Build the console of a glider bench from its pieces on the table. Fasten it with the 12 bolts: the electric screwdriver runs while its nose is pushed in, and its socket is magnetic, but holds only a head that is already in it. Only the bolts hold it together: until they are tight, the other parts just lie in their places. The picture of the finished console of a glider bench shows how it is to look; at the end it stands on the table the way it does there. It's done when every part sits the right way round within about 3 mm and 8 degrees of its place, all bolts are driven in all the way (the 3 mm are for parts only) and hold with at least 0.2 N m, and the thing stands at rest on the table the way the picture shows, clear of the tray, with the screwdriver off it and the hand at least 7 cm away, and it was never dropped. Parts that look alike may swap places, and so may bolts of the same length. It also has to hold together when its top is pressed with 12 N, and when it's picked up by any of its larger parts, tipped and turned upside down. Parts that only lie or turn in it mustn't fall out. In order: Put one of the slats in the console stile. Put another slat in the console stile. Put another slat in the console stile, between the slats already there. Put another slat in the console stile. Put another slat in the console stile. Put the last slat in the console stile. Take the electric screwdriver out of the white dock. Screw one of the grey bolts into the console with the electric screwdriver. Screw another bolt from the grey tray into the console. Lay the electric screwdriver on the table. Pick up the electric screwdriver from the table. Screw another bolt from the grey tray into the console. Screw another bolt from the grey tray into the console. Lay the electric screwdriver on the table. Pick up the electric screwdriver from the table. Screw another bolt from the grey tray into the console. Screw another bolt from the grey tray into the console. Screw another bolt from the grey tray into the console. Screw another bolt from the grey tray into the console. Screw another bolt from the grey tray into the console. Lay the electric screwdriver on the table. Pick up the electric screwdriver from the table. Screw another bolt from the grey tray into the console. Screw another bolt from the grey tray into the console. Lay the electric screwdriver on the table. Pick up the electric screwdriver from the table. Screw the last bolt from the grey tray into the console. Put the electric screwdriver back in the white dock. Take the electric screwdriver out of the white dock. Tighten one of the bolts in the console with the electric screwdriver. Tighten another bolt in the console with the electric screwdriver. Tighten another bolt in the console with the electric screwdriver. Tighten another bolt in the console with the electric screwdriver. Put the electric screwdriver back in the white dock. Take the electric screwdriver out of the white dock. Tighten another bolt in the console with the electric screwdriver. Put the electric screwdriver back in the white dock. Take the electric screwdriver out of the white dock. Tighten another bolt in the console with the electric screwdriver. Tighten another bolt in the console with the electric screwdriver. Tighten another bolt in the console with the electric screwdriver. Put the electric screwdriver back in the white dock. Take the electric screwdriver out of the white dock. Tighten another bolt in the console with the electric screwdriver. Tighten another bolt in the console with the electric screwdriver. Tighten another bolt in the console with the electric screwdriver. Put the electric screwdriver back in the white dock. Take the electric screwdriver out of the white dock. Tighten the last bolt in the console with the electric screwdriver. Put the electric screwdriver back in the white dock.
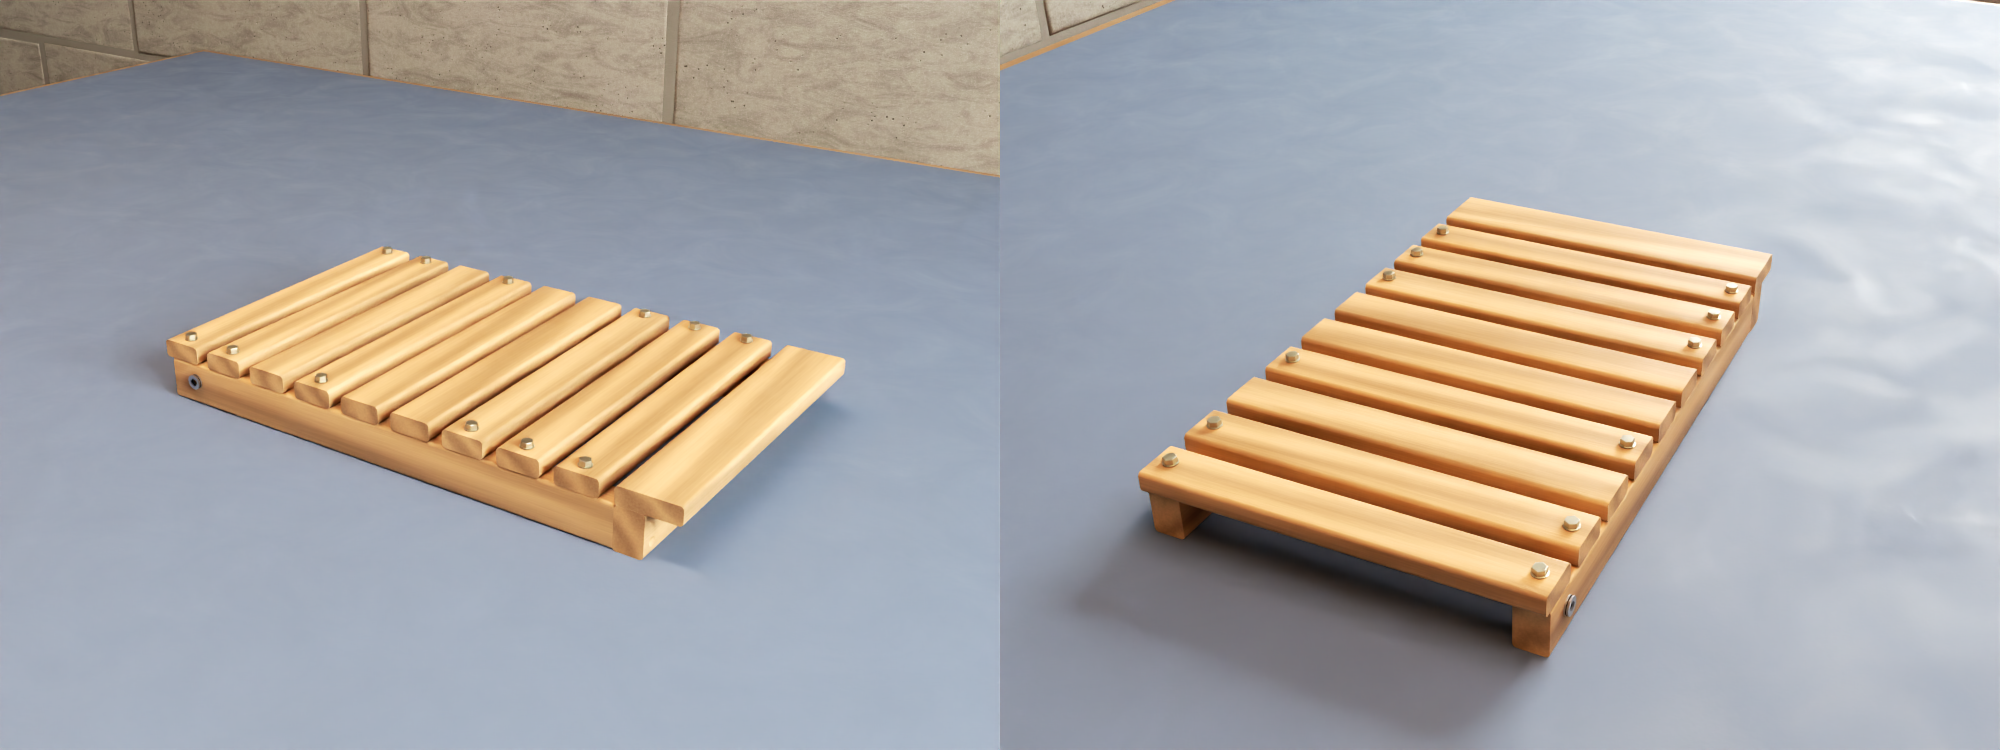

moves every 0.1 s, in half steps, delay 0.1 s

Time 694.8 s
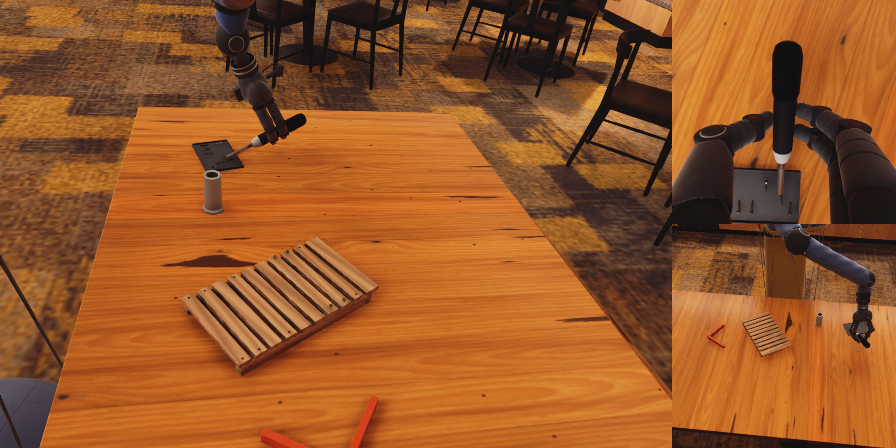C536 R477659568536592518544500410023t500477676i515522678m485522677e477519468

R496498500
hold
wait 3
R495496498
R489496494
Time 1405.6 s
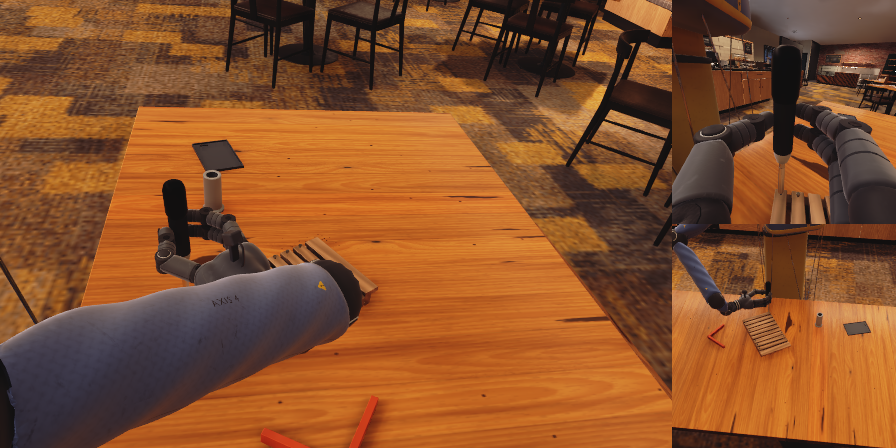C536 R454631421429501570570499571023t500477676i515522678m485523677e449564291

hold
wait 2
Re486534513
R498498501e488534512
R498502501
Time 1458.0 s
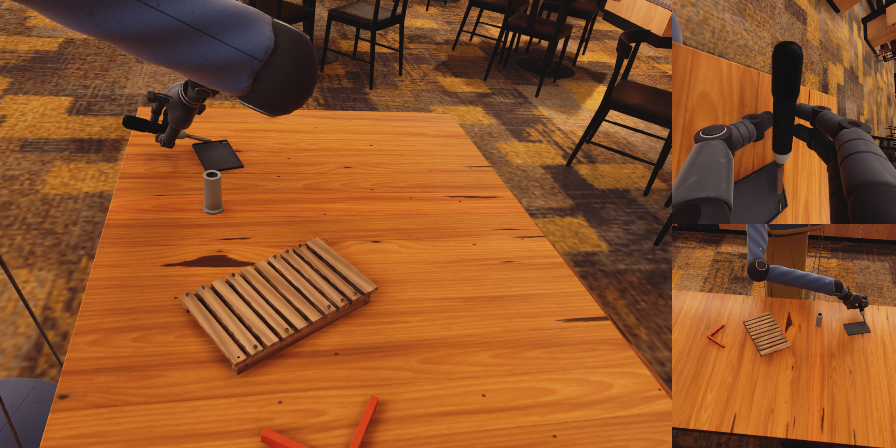C536 R409659560446571545488440580023t500477677i515522678m485522678e486562422

R515506509
R507502506
R501498502499502498500
hold
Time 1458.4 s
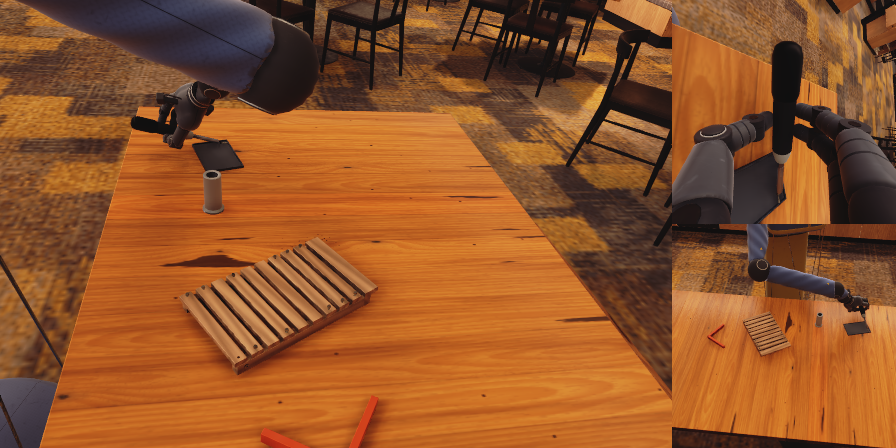C536 R412660561446571545488440579023t500477677i515522678m485522678e486562423

hold
hold
hold
R501496502
R503498503
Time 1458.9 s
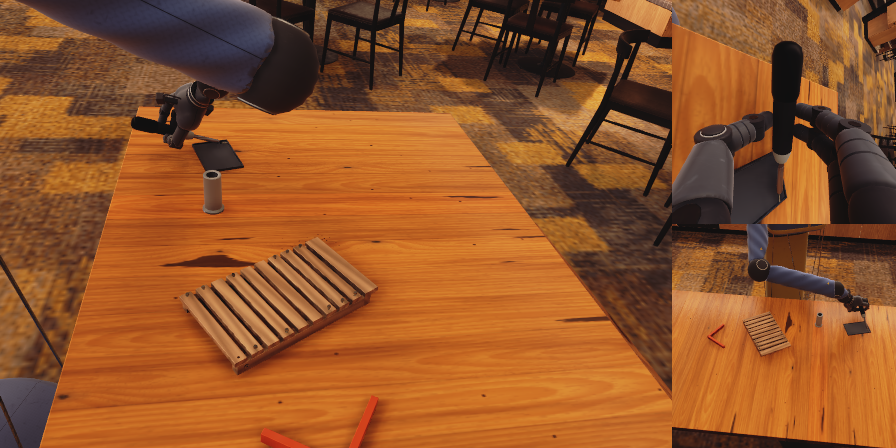C536 R412660561446571545488440579023t500477677i515522678m485522678e486562423

R502500504
R501502502
hold
R500498500
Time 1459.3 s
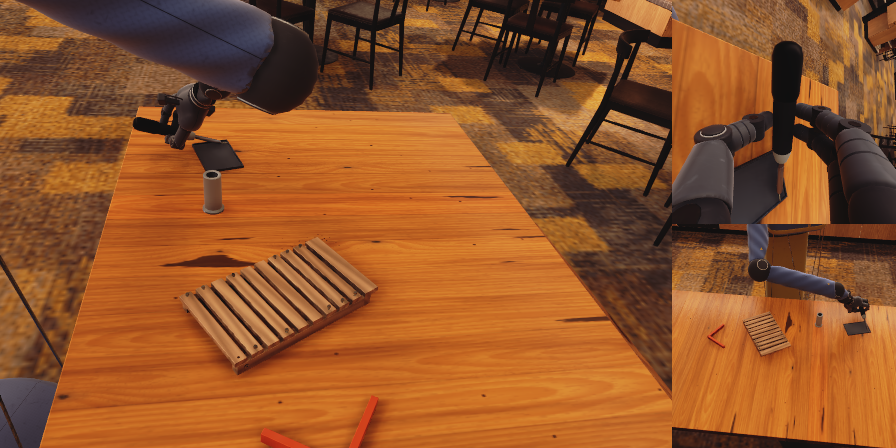C536 R413661562446571545488440579023t500477677i515522678m485522678e485562423

hold
hold
hold
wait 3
R499498503
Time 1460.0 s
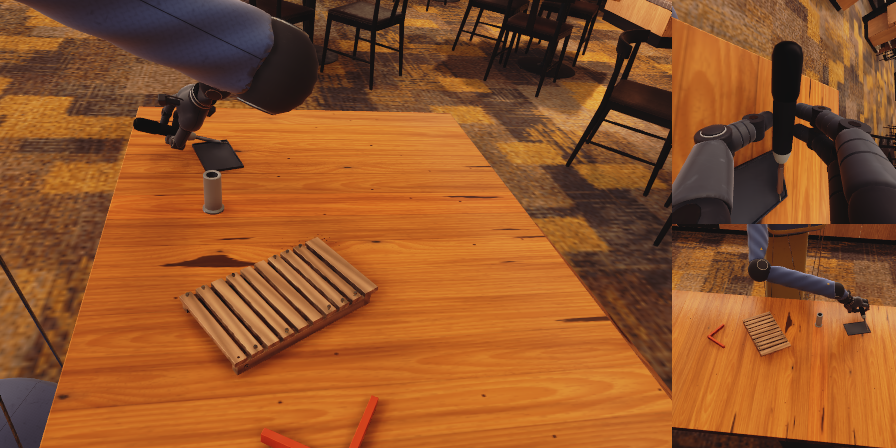C536 R413661562446571546488440579023t500477677i515522678m485522678e485562423

R501498502
hold
hold
R501496502
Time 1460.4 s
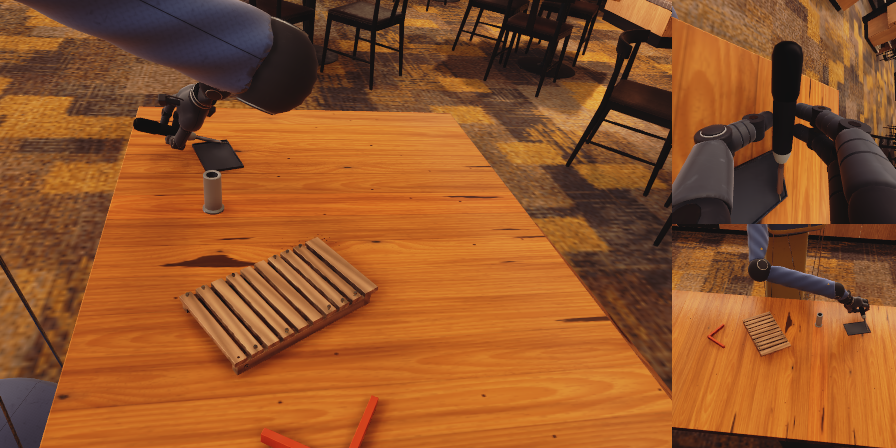C536 R413661562446571545488440579023t500477677i515522678m485522678e485562424

hold
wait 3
R495496498
R489494494
R478492490505502502500
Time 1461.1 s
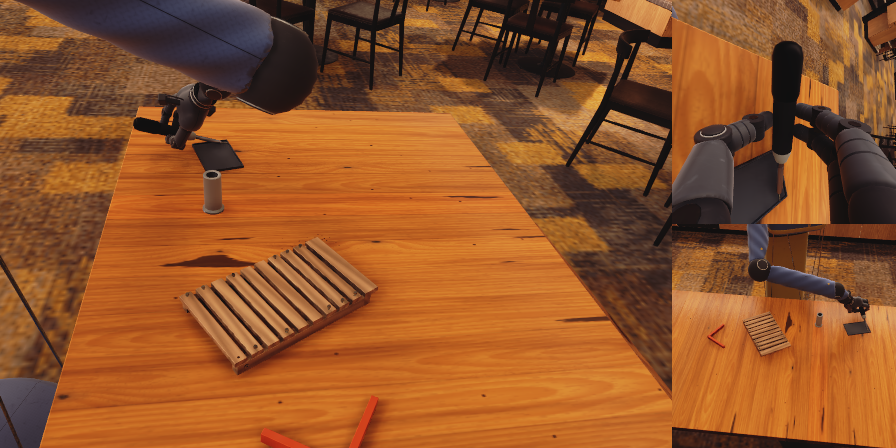C536 R413661562446571545488440579023t500476677i515522678m485522678e485562423

R472492486511504506500e500522463
R474492485514504507500
R483492490513506505500
R490494496
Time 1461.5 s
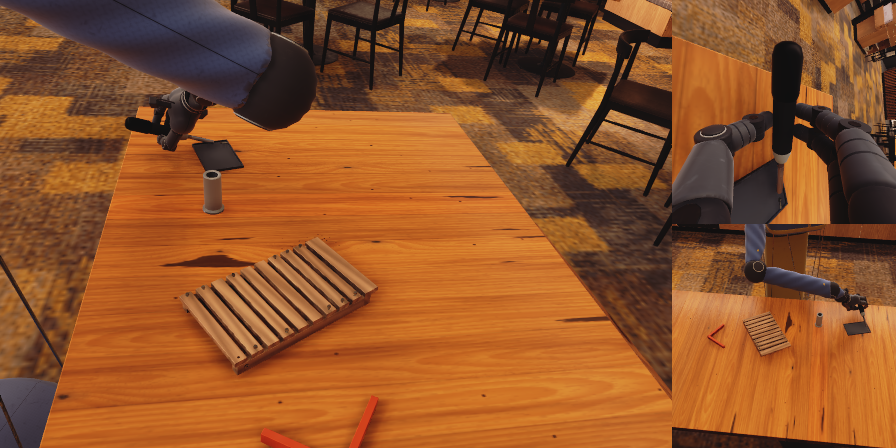C536 R408659559445565552492434575023t500476677i515522678m485522678e485567415

hold
R496496502501500502500
hold
hold
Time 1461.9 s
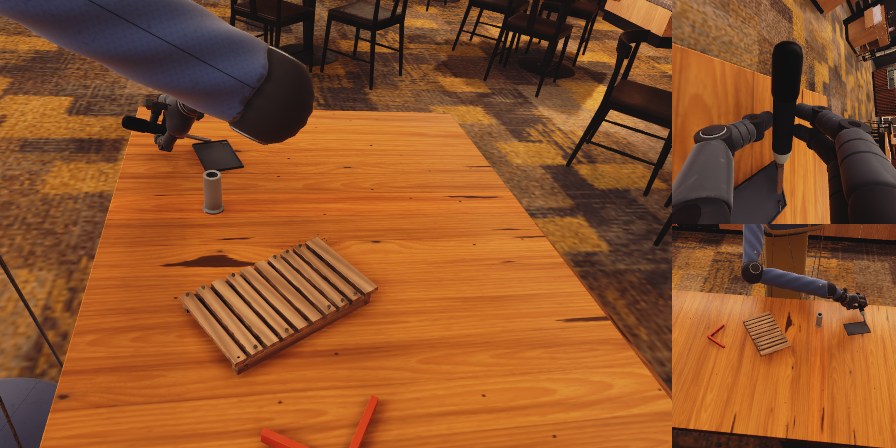C536 R408659559445564554494432573023t500476677i515522678m485522678e485568414

hold
hold
hold
hold
Ri500481493
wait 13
R501496502
R511496506
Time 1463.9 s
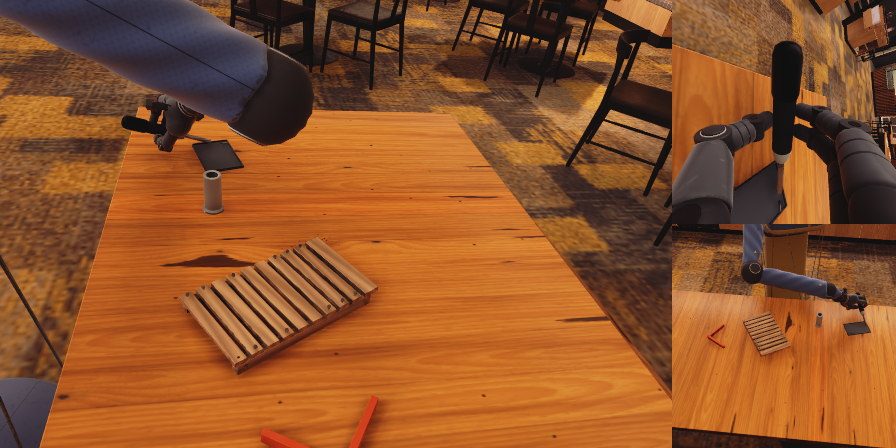C536 R408659559445563554494432573023t500476677i515522678m485522678e485568413

R517496510
R519502509
R514506507
R506502504
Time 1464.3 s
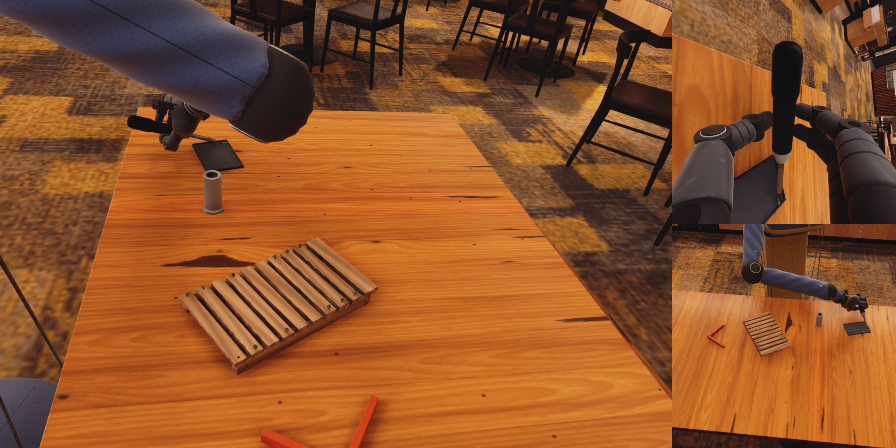C536 R411659561445563554494432573023t500476677i515522678m485522678e485568414

R501498502501500497500
hold
hold
hold
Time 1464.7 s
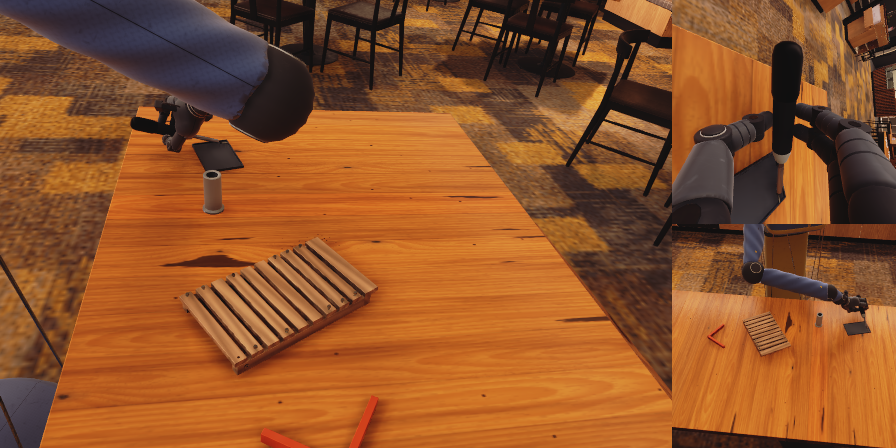C536 R412660561445564555494432573023t500476677i515522678m485522678e485568415

hold
R501498502
R503498503
R505500502
R503502501
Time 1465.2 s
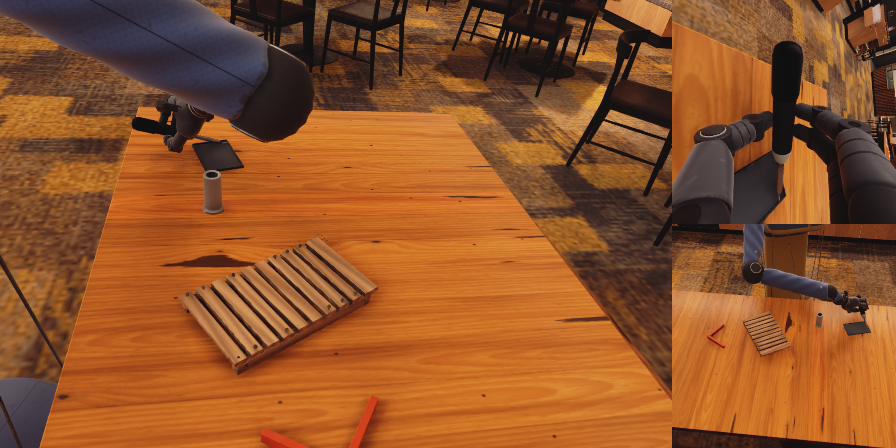C536 R413660561445564555494432573023t500476677i515522678m485522678e485568415

hold
R499498503
hold
hold
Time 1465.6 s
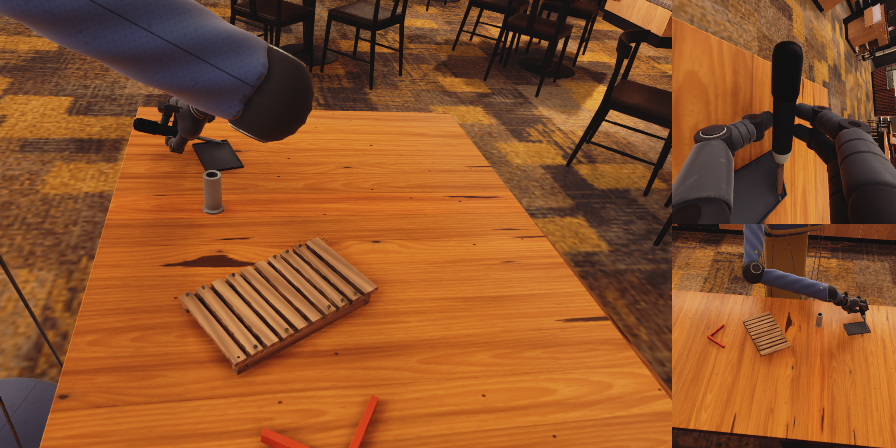C536 R413661562445564555494432573023t500476677i515522678m485522678e485568415

hold
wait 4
R495496498
R490494496497500499500
R485492495490494496500
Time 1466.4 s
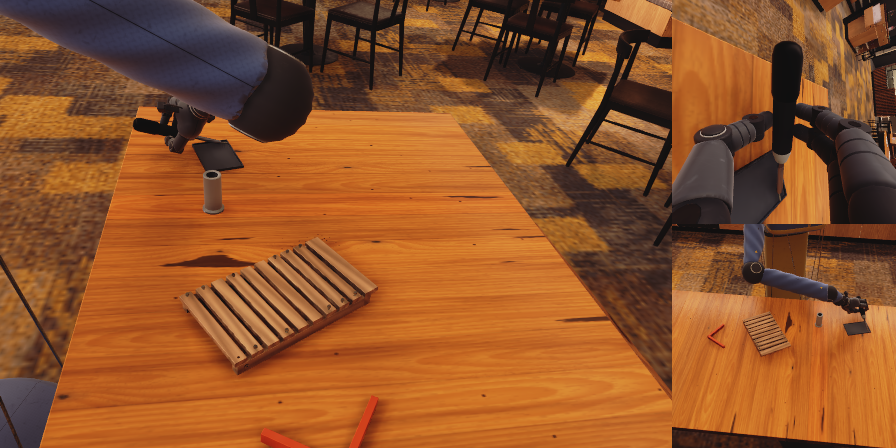C536 R413661561446564554494432573023t500476677i515522678m485522678e485568415

R481490497478490490500e507454562
R482490499475488487500t500523491
R483490501475488487500
R485492500473488488500
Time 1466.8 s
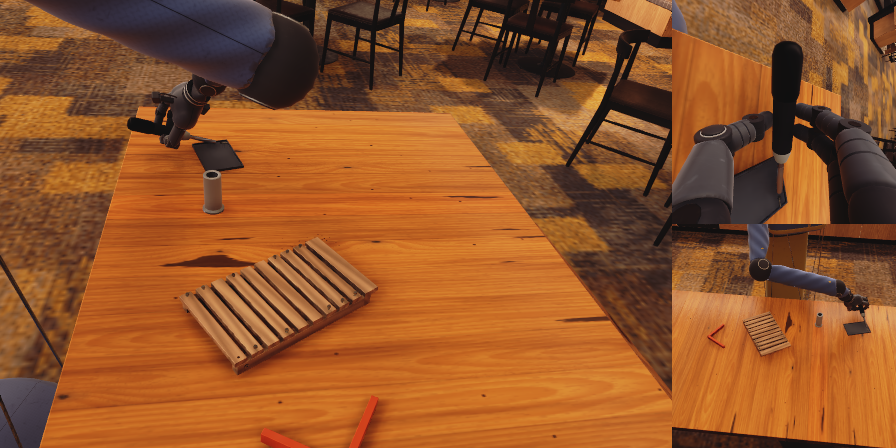C536 R410660560448576538483446583023t500476677i515522678m485522678e485558429

R487492499472488486500e487444592
R489490500472488486500
R490490502472488486500
R493492503472488486500
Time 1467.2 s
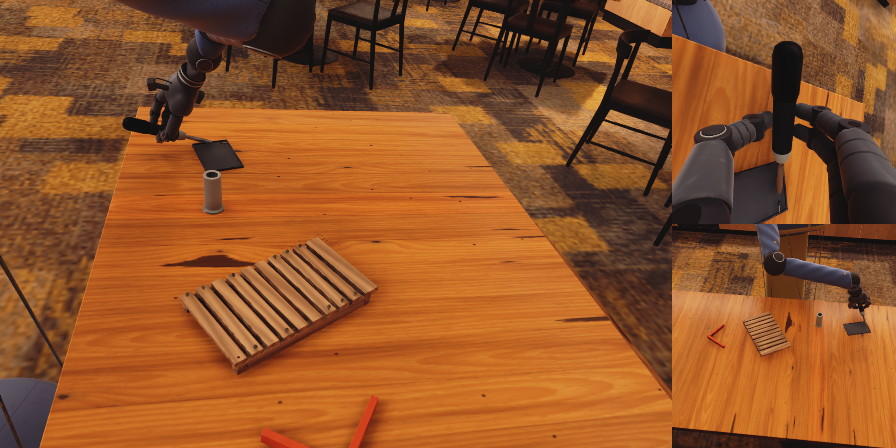C536 R408659560452585521473463589023t500476677i515521678m485522678e483550443

R493492503475490487500
R494492502483494492500
hold
hold
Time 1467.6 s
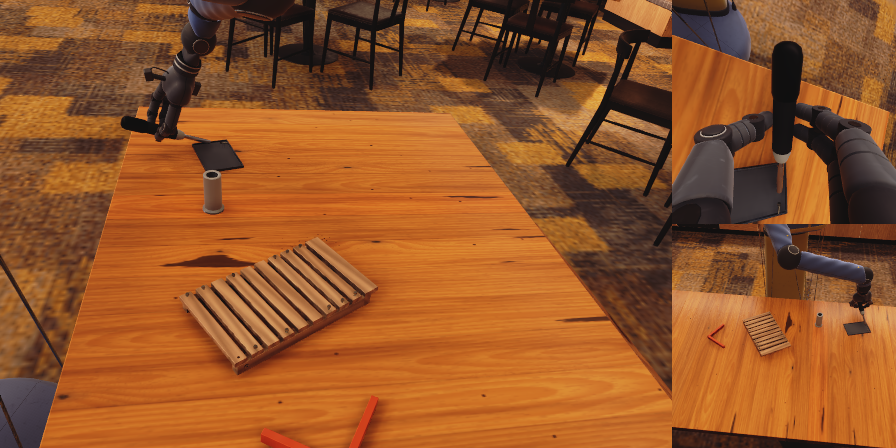C536 R407659560457590505465478591023t500476677i515522678m485522678e477542458

hold
hold
hold
hold
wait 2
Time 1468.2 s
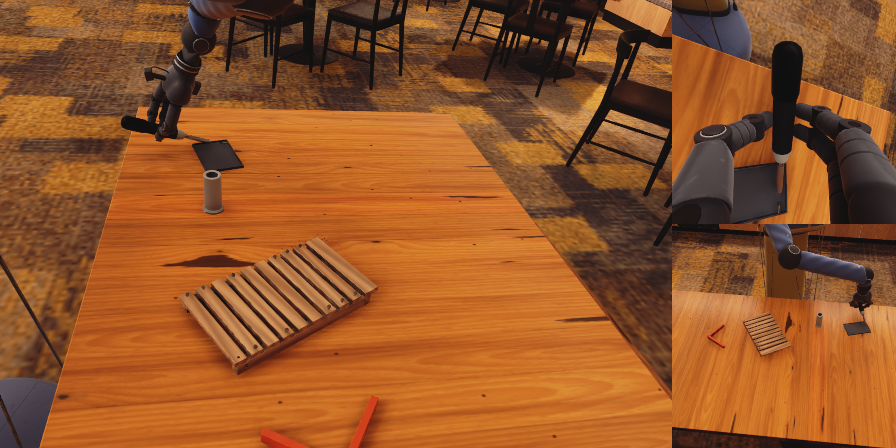C536 R407659560457590505465478591023t500476677i515522678m485522678e477542459

hold
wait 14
R506494504
R517492510500498500500
R523496512e496488510
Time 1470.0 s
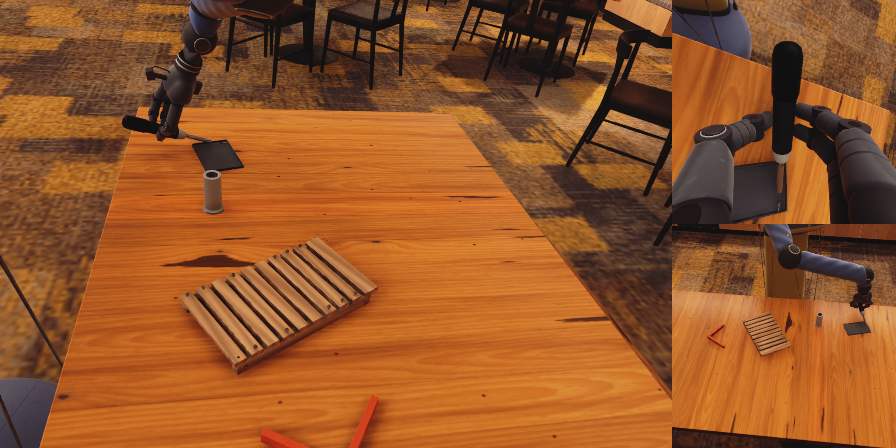C536 R409658561457590505465478591023t500476677i515522678m485522678e477541460

R520504511
R514506507
hold
hold
